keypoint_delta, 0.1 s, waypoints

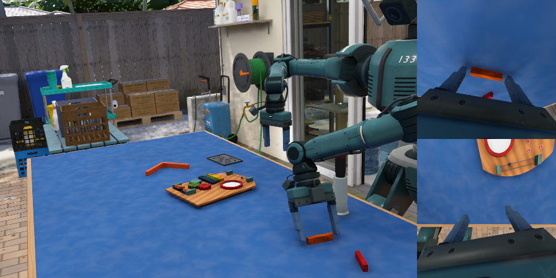R 211 378 1425, 0 100 0, -59 0 81, 81. L 245 497 983, 11 92 -39, 96 0 27, 87. Base. Camera 520, -2 23 97, 100 7 0

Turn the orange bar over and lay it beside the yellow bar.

R500500500500499500500499500 L492522534514463441514461441 B500500500
